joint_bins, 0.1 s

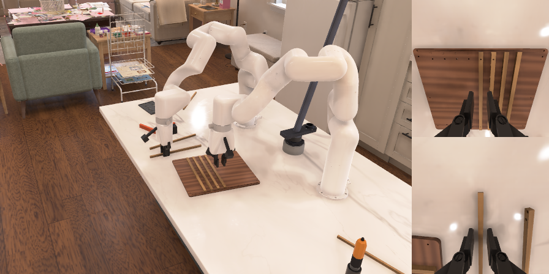R joints 14 27 -2 117 1 36 13, 566 -220 785, 0 0 -100, -3 -100 0, 22. L joints 33 10 2 129 0 42 117, 437 62 858, 0 0 -100, 99 -15 0, 22. Camera 1141 1253 1740, -41 -77 -49, -89 46 2

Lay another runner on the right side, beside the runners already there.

128 128 128 128 128 128 128 0 128 128 128 128 128 128 128 63
